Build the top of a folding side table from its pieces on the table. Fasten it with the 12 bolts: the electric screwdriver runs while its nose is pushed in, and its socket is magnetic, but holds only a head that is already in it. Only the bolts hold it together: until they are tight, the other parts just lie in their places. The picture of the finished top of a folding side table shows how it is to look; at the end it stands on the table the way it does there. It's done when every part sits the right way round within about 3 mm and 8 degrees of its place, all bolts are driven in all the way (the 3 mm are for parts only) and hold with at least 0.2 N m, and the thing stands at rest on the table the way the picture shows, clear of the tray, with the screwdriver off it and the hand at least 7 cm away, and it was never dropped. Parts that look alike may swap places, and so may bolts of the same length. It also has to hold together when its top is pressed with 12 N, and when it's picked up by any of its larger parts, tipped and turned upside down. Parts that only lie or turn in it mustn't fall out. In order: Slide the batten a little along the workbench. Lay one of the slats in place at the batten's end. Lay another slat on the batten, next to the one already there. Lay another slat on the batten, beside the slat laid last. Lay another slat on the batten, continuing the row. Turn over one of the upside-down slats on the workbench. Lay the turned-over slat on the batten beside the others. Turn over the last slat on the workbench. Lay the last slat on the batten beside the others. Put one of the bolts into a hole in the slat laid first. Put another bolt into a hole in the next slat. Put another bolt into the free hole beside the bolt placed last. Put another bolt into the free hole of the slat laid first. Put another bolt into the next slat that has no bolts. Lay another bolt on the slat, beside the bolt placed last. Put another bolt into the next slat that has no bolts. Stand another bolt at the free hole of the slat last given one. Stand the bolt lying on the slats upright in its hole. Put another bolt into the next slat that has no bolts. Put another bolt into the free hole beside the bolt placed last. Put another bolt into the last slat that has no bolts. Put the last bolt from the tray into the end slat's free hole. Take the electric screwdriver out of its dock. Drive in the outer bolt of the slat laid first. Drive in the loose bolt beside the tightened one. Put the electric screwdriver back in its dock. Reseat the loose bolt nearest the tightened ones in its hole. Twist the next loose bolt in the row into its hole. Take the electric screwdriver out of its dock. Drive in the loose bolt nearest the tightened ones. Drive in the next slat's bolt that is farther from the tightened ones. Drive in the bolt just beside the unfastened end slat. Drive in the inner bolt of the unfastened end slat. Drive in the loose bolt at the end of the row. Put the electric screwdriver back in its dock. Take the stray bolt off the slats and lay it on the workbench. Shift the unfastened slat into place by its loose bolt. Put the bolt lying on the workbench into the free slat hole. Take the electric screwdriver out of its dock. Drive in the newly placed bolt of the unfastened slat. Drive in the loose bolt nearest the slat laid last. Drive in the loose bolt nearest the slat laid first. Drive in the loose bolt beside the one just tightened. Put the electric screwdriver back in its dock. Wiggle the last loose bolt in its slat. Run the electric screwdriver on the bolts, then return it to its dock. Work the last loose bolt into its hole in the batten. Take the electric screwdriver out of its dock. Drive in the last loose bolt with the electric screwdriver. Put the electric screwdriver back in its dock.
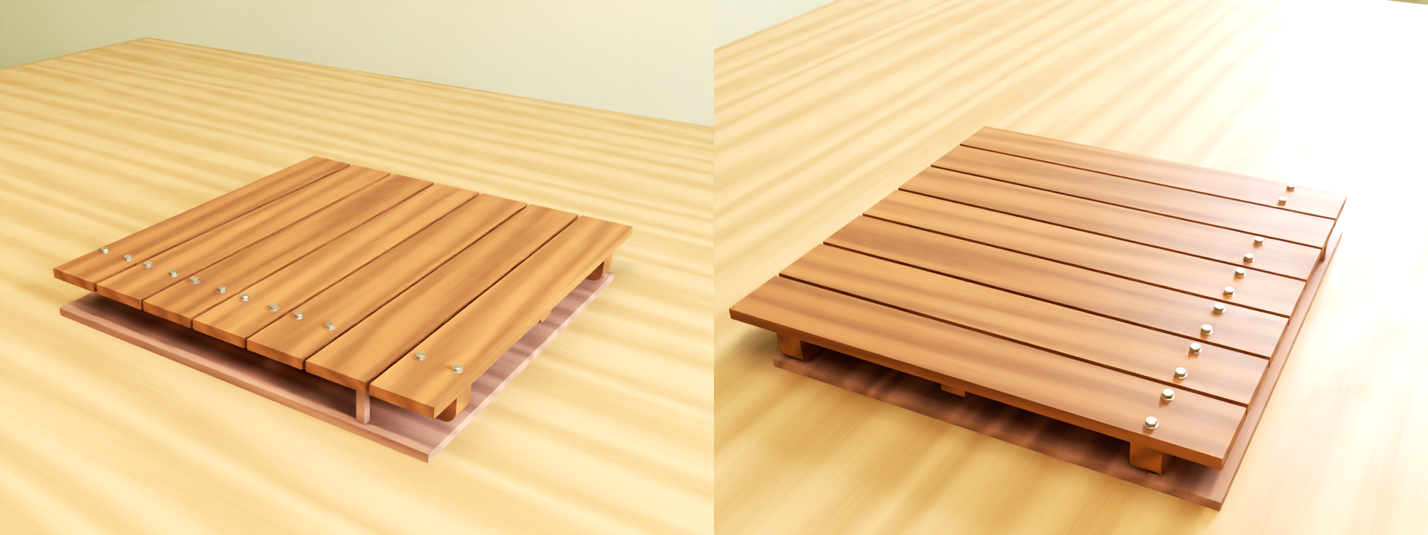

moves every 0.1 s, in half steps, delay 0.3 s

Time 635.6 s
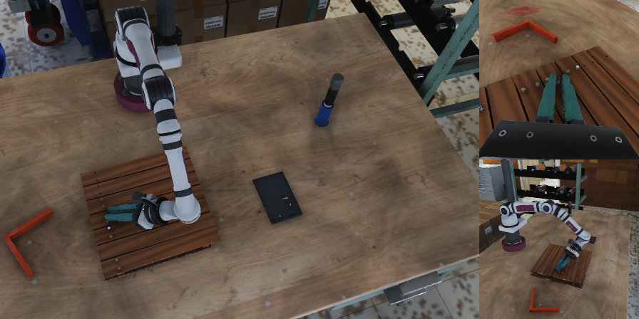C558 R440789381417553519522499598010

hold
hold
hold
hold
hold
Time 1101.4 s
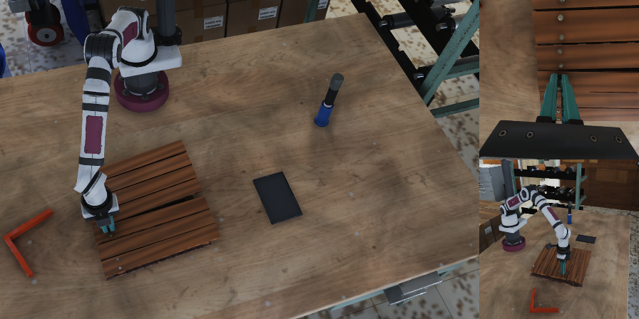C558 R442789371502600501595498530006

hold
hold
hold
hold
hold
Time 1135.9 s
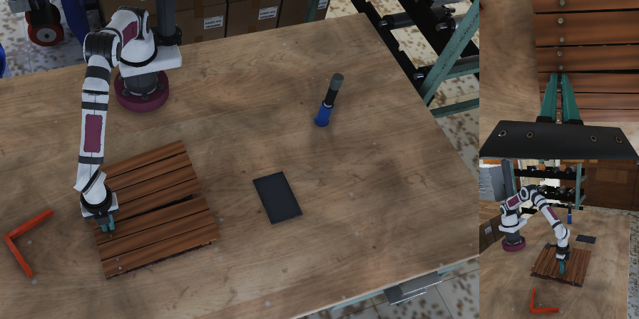C558 R441789371502600501596498530006

hold
hold
hold
hold
hold
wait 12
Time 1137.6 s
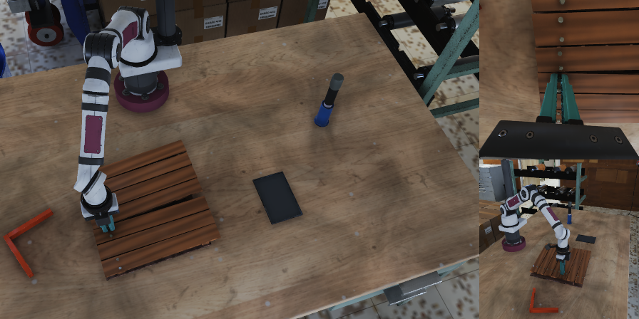C558 R441790371502600501596498530006

hold
hold
hold
hold
hold
hold
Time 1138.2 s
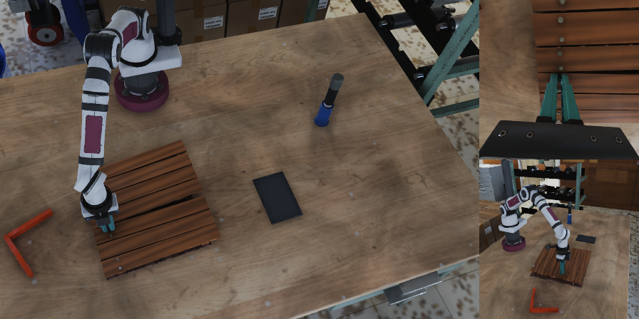C558 R441790371502600501596498530006

hold
hold
hold
hold
hold
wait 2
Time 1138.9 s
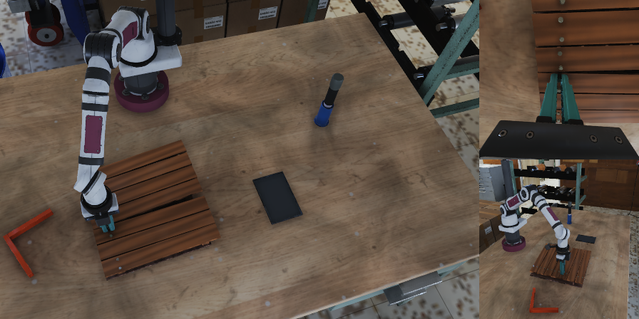C558 R441790371502600501596498530006

hold
hold
hold
R500500500500500500514
R500500500500500500504
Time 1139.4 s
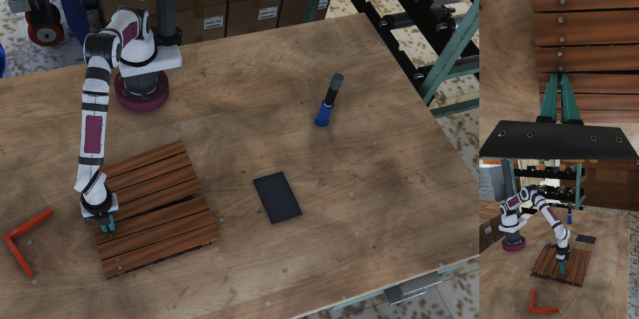C558 R441790371502600501596498530006

hold
hold
hold
hold
hold
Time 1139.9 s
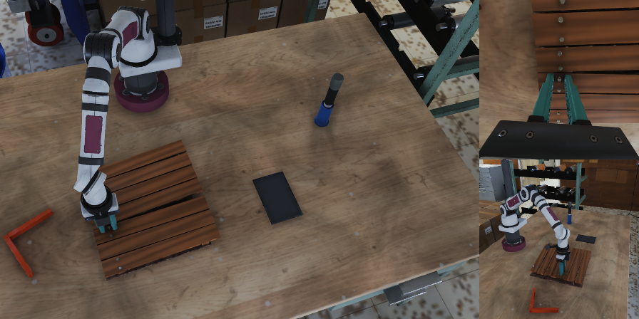C558 R442790371502600501596498530010

hold
hold
hold
hold
hold
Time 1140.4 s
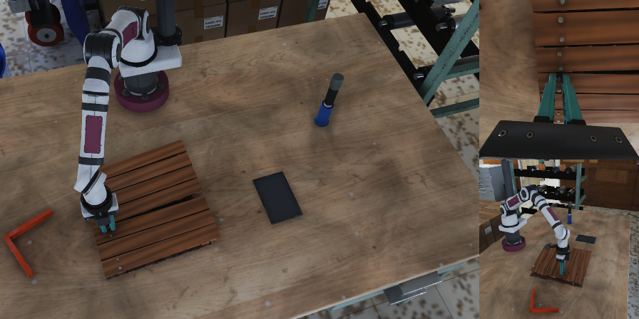C558 R441790371502600501596498530010

hold
hold
hold
hold
hold
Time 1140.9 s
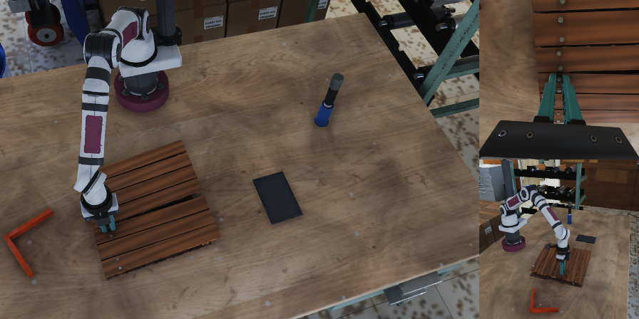C558 R441790371502600501596498530010

hold
hold
hold
hold
hold
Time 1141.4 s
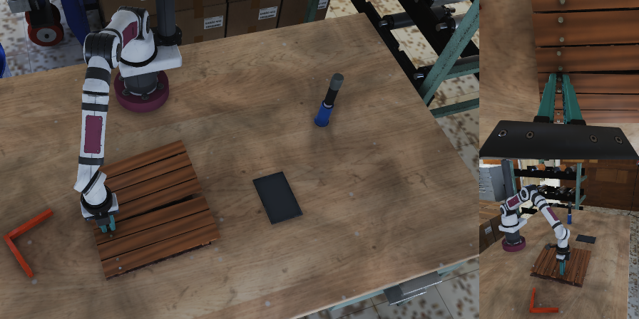C558 R441790371502600501596498530010

hold
hold
hold
hold
hold
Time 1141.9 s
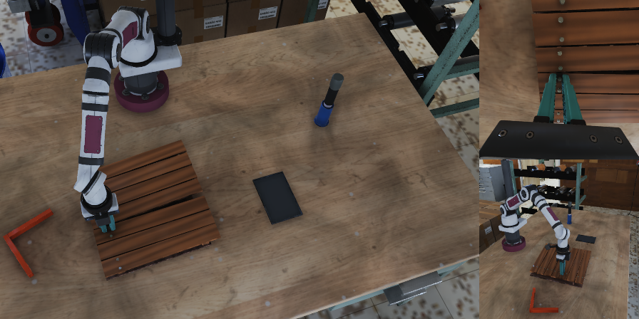C558 R441790371502600501596498530010

hold
hold
hold
hold
hold
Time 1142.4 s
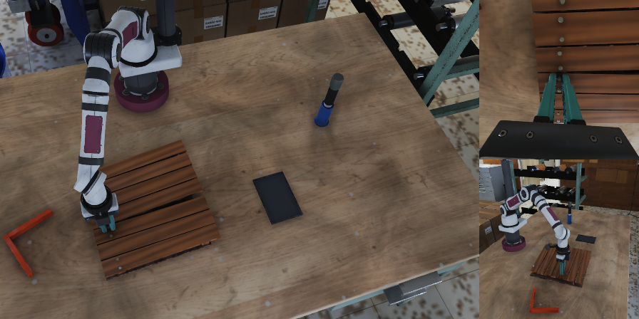C558 R441790371502600501596498530010

hold
hold
hold
hold
hold
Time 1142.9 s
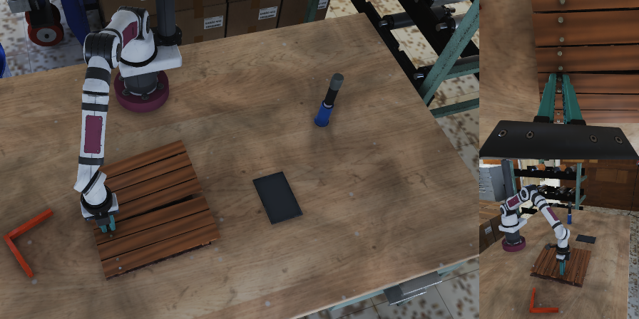C558 R441790371502600501596498530010

hold
hold
hold
hold
hold
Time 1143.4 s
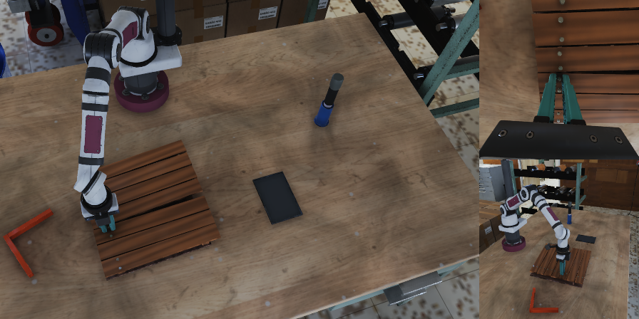C558 R441790371502600501596498530010

hold
hold
hold
hold
R500496500
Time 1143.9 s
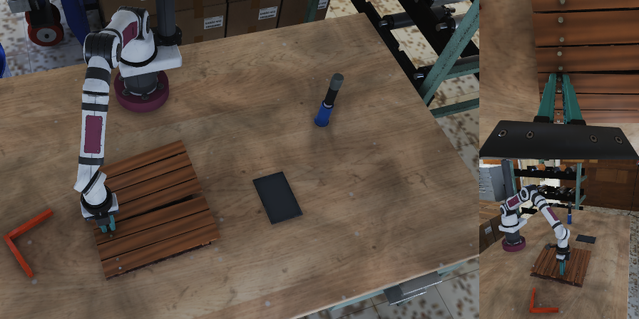C558 R441790371502600501596498530010

R500490500
R504482499500498502500
R508474501500496502500
R520464500501488504500
R535456500503480508500
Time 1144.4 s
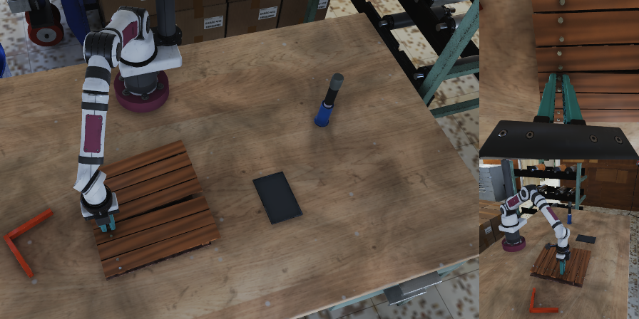C558 R442789371502600501595498530010

R551452501504472511500
R564452507505464515500
R575454511506458519500
R582458514506454521500
R582464518508452523500
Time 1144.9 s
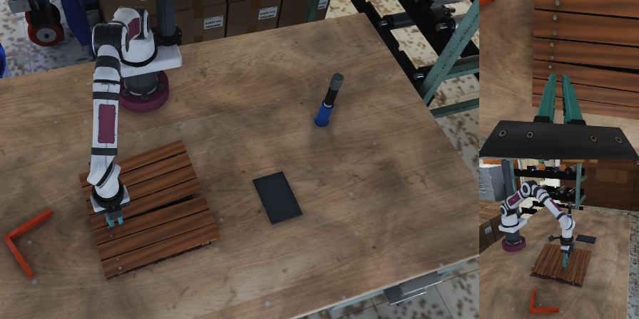C558 R451777372494600502588504546010

R582472526511452526500
R581484532511454528500
R578494537512454530500
R572508540514456532500
R567518543514458534500
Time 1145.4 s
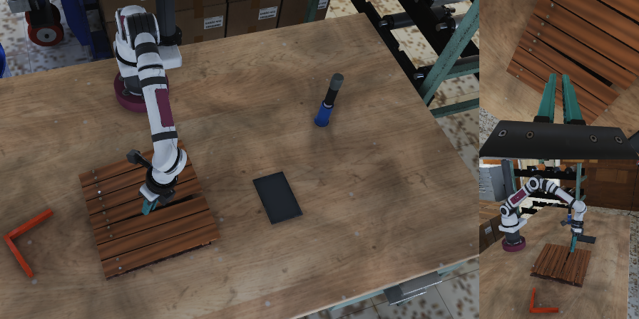C558 R473768378471596501557517580010

R561530548515460536500
R558538550515460538500
R550544552515462538500
R544548553515462538500
R538550554513464538500
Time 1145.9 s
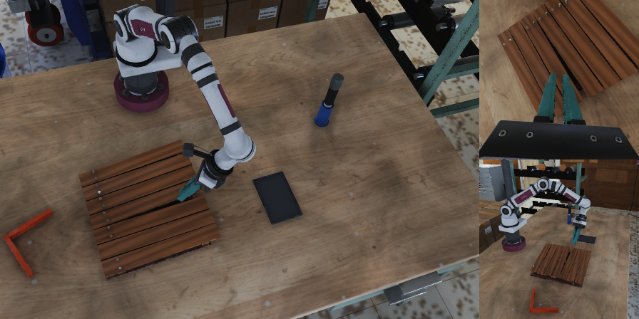C558 R493773391439579493510517598010

R532548551511466539500
R524540544508470533500
R519532535505476526500
R513524526503484518500
R507516515502490512500
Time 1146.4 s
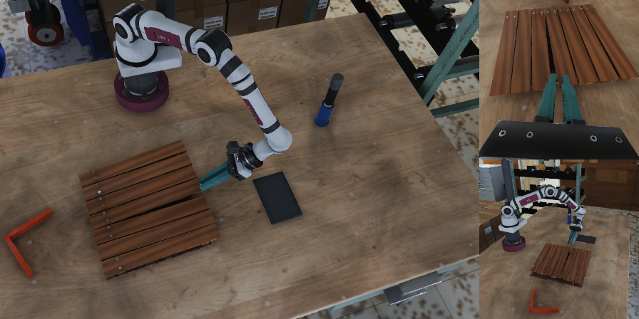C558 R501785404420556478476505597010

R503508508
hold
hold
hold
hold
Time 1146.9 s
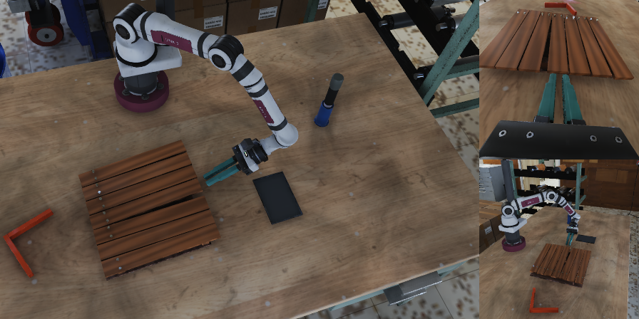C558 R504789409417546469465499594010

hold
hold
hold
hold
hold
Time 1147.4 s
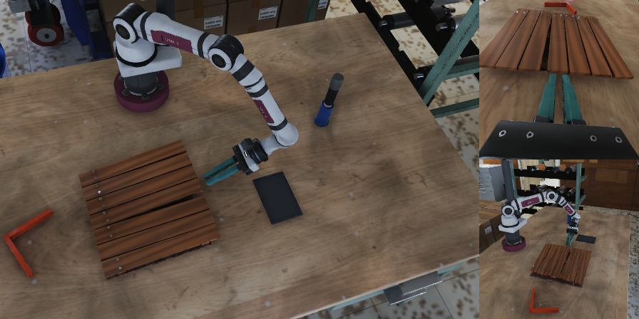C558 R504789409417547470465499594010

hold
hold
hold
hold
hold
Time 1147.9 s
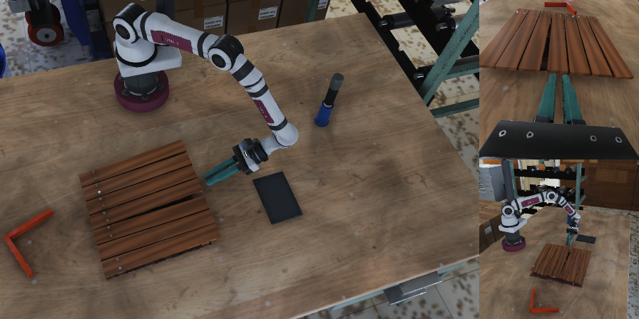C558 R504789409417547470465499594010

hold
hold
hold
hold
hold
